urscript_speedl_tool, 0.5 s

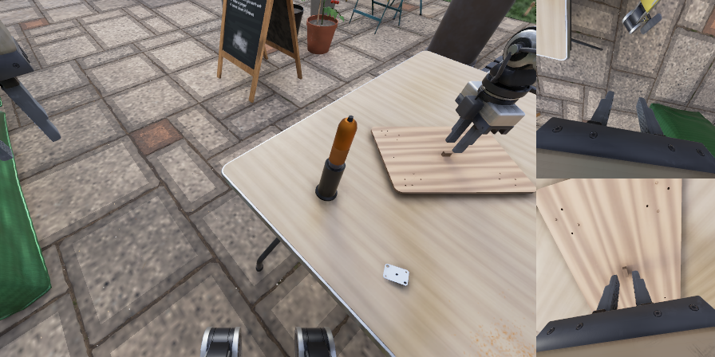R 432 385 405, -1 100 0, 1 0 -100, 24. L -290 197 214, 0 100 0, -77 0 -64, 40. Base. Head 0 52. Camera 441, 0 79 62, 100 0 0

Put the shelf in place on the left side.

speedl(in_tool([0.001, 0.000, 0.054, 0.00, 0.00, 0.00]), a=5) # right
rq_move(207) # right
speedl(in_tool([0.000, 0.000, 0.000, 0.00, 0.00, 0.00]), a=5) # left
rq_move(162) # left
set_base([0.000, 0.000, 0.000])
set_head([0.00, 0.00])
